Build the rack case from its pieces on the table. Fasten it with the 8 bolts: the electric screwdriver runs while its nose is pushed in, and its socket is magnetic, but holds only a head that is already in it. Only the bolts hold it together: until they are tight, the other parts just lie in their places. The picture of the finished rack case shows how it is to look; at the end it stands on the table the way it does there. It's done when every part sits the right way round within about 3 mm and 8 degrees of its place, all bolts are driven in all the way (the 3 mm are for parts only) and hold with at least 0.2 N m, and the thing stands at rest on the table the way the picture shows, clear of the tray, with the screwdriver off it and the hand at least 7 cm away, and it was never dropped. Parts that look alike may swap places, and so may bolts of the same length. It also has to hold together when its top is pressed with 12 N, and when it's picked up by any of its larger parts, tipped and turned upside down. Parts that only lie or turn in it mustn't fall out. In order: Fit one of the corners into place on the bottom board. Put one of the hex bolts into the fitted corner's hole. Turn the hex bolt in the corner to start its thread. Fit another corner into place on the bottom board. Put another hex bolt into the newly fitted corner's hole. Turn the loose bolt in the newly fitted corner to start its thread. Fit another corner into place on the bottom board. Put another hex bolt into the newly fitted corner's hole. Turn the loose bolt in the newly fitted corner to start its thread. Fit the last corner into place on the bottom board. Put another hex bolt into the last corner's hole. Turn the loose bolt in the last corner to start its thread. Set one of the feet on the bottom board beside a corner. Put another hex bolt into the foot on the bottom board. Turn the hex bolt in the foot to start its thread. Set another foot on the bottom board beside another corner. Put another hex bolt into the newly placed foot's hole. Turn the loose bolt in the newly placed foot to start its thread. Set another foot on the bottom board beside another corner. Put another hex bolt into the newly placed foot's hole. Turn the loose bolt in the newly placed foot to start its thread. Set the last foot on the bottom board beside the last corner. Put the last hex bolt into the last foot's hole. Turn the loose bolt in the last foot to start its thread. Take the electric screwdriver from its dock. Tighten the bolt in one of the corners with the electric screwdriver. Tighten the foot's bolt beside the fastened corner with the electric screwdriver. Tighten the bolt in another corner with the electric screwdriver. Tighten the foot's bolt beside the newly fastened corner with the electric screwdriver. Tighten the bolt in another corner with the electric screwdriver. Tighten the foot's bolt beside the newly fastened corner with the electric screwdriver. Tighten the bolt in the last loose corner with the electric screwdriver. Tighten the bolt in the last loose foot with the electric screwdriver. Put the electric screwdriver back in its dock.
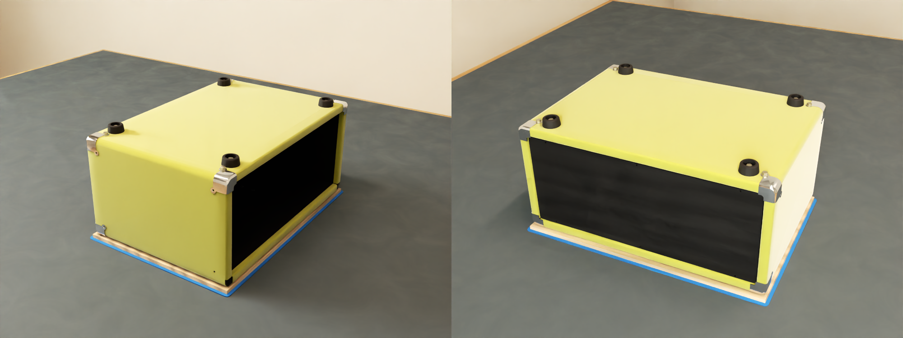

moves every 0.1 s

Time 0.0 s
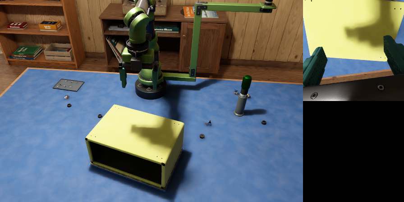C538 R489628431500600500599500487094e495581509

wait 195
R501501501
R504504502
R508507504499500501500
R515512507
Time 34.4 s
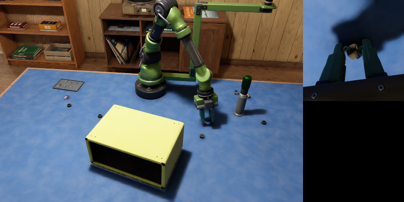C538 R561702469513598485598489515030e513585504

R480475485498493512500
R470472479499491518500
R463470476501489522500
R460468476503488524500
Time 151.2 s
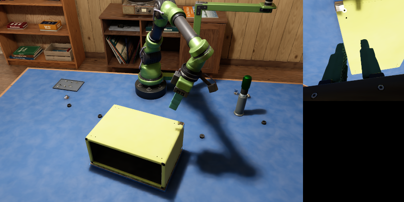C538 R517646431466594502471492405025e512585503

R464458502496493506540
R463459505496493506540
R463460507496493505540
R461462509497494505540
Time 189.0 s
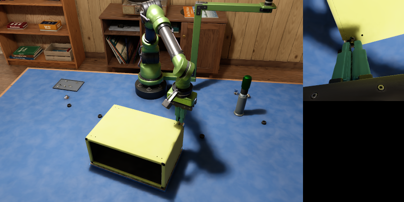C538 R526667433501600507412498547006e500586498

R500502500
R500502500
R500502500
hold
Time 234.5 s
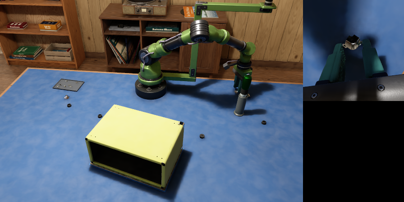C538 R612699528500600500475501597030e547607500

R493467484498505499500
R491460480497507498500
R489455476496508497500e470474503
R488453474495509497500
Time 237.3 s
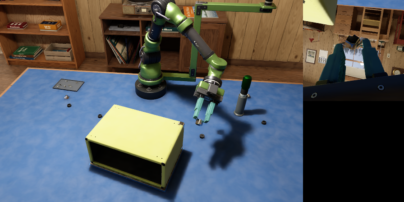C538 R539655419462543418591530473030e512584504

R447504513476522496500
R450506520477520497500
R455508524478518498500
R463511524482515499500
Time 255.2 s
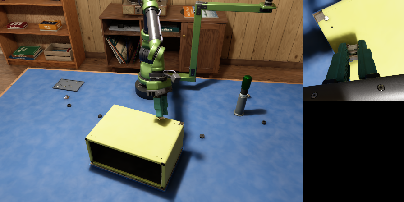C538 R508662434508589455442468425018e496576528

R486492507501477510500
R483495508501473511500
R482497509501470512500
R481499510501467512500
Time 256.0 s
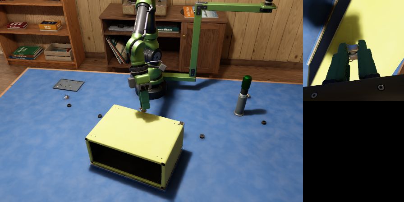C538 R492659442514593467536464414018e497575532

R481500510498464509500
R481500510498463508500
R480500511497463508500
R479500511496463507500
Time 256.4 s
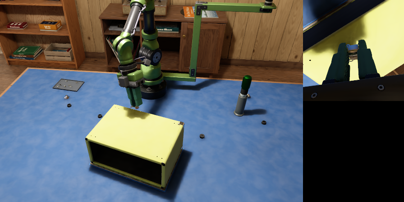C538 R484659447519594473579469447018e495576531

R480501510496463506500
R480501510495463506500
R479501511493463505500
R479501511493463505500
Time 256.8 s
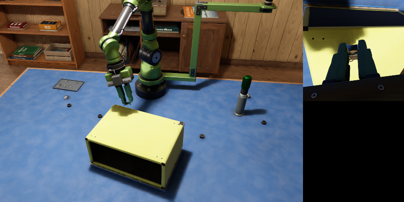C538 R475660452526594478596473500018e492576530

R480501511492462504500
R480502510491462504500
R480503510490462503500
R481507511489462503500
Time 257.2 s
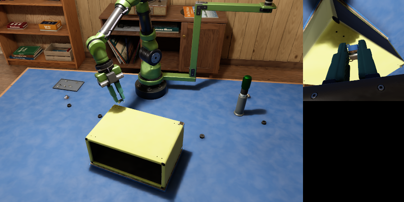C538 R466661457533593482581482555018e487577528

R480509511488463502500
R481511510488466502500
R484512508488471502500
R489512506491478501500
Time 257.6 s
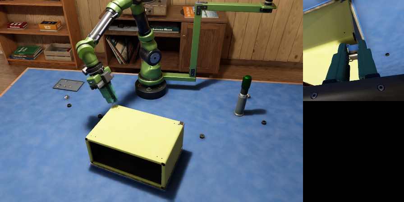C538 R459666461539590483547497588018e481578525

R493511504495486500500
R496508502497493500500
R498505501
hold
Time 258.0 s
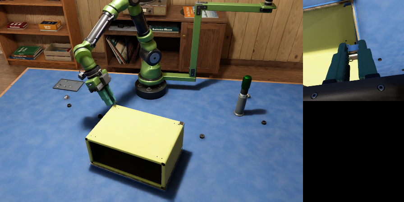C538 R458669462541590483538500592018e477579524

hold
hold
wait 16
R500502499501500502500
R501504498503501504500
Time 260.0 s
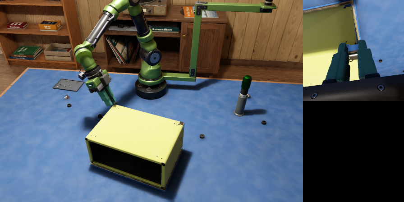C538 R458669462539591484539500592018e477579524

R501504498
R500504499501501501500
R500503499
R501502499
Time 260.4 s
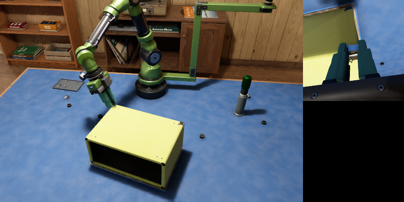C538 R458671461537592485540499592018e477579523

R501501499
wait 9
R501500500500500500506
hold
hold
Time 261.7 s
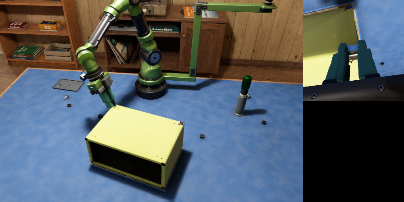C538 R458671461537592485540499592018e477579523

hold
hold
hold
R499499500
R497496500
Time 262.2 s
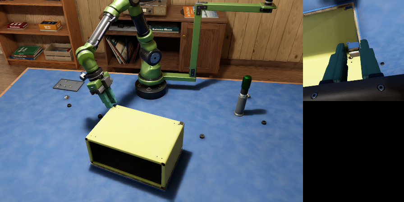C538 R458671461537592485540499592024e477579523

R497495503
R498497508
R497500512
R496502512
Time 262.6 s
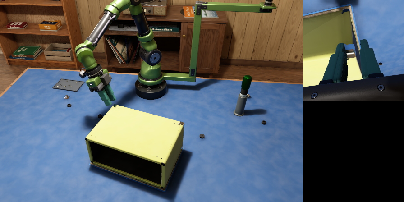C538 R457670464537592485540499592024e479579525

R496504509
R498506506
R501507503
R503505500
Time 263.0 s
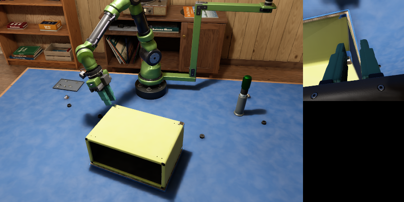C538 R456672467537592485540499592024e479579525

R504502499
R504500499
R503499499
R503500499
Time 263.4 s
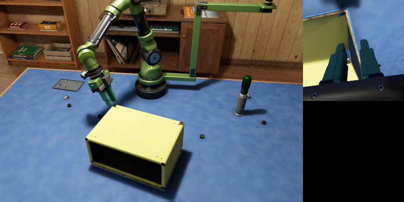C538 R458672466537592485540499592024e479578525

R502500499
R502499499
R502499498
R503499498
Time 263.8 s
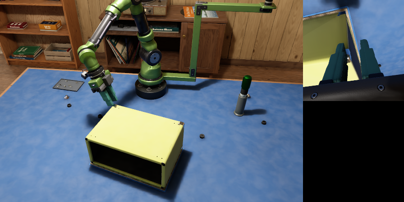C538 R458672466537592485540499592024e479578525

R504498497
R504498496
R502499496
R500500497
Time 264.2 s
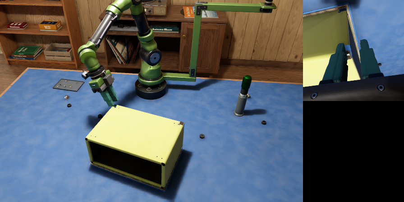C538 R459671464537592485540499592024e480578525

R500501497
R499501497
R499500497
R500497498
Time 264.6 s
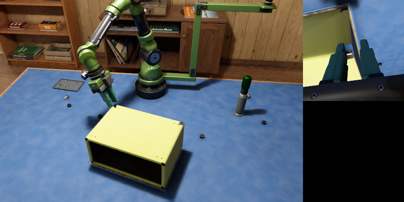C538 R459671463537592485540499592024e479579524

R500494498
R499491499
R500488499
R501486495
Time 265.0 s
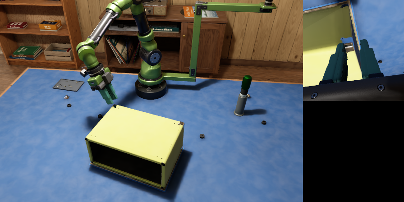C538 R459666463537592485540499592024e480578525

R503484492
R504483490
R503486491
hold
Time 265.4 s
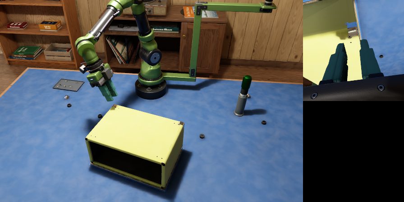C538 R460660459537592485540499592024e482578525

R500499499
R500500500
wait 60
R498498500501502500500
R496498501502506499500
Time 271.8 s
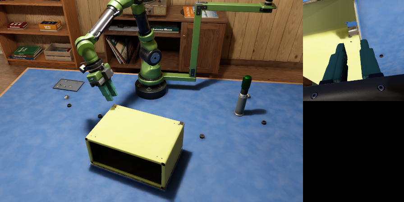C538 R460660459537592485541498591024e482578525

R492500502504513497500
R486503503506521494500
R478507505509530492500
R472510507512538490487
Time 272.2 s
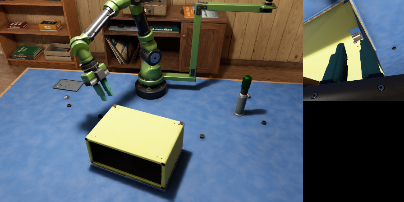C538 R454661460539590482566486574024e479579524

R470513508514542489500
R469515510515543489500
R469516513516544488500
R469517516516544488500
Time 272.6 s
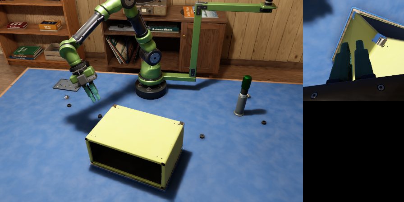C538 R440667465541588476591462514011e471581522

R469517518516544488500
R469517519517544489500
R469517520517544489500
R470517522516544489500
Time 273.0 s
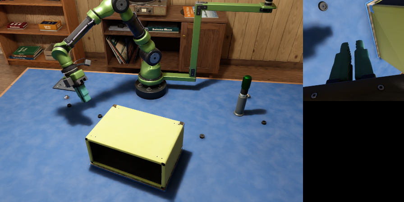C538 R427675473538588471569452447011e465585520

R471517524516544489500
R472518526517544489500
R473518528516544489500
R474517530516544489500
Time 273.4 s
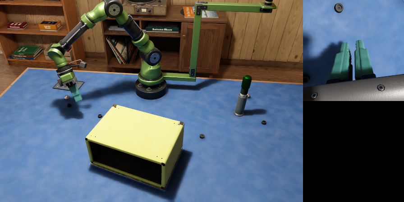C538 R415683485533589468511463408011e459588518

R475516531516544490500
R475514532516545491500
R476512534516545491500
R477511535515545492500
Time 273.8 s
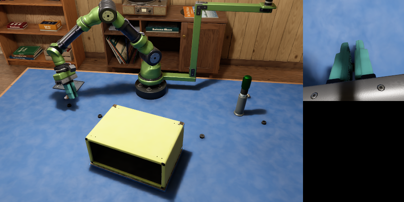C538 R404689500525592470445488417011e454592516

R478511537515545493500
R479510539514546493500
R481508540514546494500
R483507542514546496500e492512489
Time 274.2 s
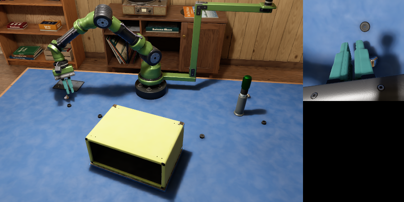C538 R396693517517596476404510472011e449597513

R484506543514546497500
R484505544513546498500
R483505543513546500500
R484505542512544501500
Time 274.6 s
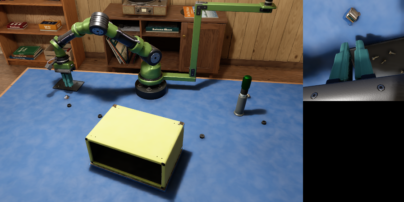C538 R389696536507599488410511542011e445603509

R487504538510539502500
R490503533508533503500
R494505523506523502500
R496507514504513501500
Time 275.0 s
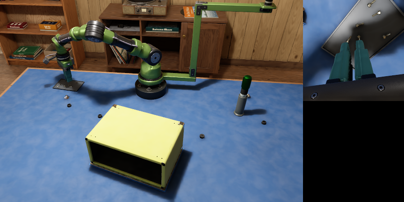C538 R385697550501600498441502580011e440610506

R498507506502506501500
R499506502
R500503500
R500501500500500500500
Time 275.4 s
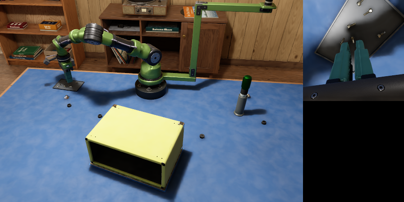C538 R384700552500600500445500584011e439612506

hold
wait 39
R500503499
R500510499
R500515499
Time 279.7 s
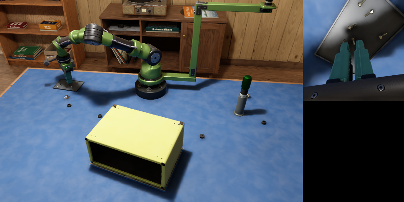C538 R384702551500600500445500584011e439613506

R500513500
R500509501
R500505500
hold
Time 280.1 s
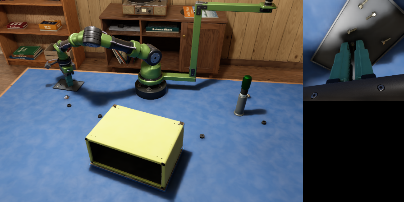C538 R384706551500600500445500584011e437615506

R501502500500500500496
hold
hold
hold
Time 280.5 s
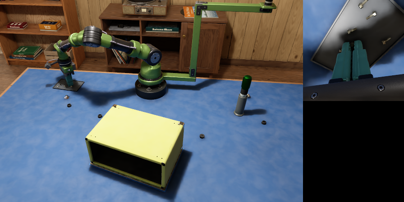C538 R384706551500600500445500584006e437615506

R500502500
hold
hold
hold
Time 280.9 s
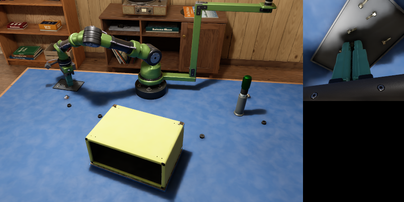C538 R384706551500600500445500584006e437615506

hold
hold
hold
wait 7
R500501500
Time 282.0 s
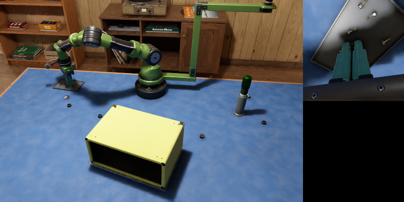C538 R384706551500600500445500584006e437615506

R500498499500499500500
R499493497500497500500
R499488489500490499500
R499484479500481499500
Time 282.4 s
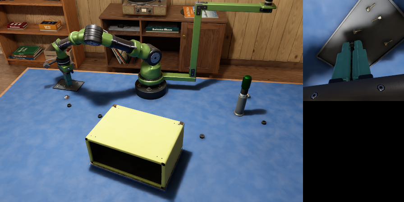C538 R384702548501600500436501577006e439613505

R501482467499469499500
R502481459498461499500
R504483452497456498500
R506485450497453498500
